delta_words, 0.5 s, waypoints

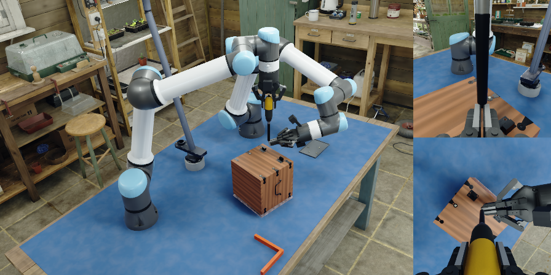R 176 733 1353, -1 100 0, 97 1 -22, 29. L 198 917 1353, -97 26 1, 2 0 100, 2. Camera 1183, -5 54 84, 100 10 0

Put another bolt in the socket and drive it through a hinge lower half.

R up 1 close 10 L right 0 tipaway 0 open 15
